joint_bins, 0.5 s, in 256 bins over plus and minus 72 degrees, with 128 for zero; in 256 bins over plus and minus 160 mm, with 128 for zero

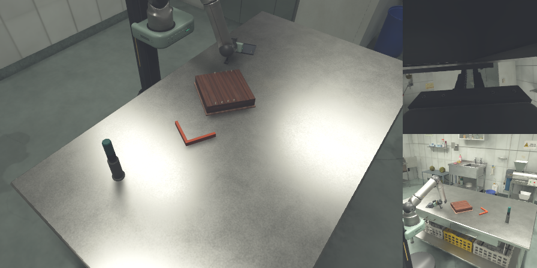R joints 11 52 11 108 56 69 24, 453 176 19, -31 86 -40, -94 -34 0, 14. Torso joints 431. Base. Camera 1252 -1091 933, -42 51 -75, 77 64 0

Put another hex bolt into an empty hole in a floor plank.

128 129 128 127 128 129 128 16 128 128 128 128
